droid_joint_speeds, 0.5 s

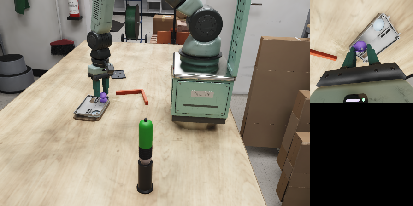R joints -3 46 -6 123 34 11 6, 394 -39 74, 4 2 -100, 64 77 4, 34. Camera 110 936 563, 5 -88 -47, -100 -7 3

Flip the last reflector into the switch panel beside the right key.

[-0.12, 0.10, 0.18, -0.14, -0.14, 0.03, -0.37, 0.70]
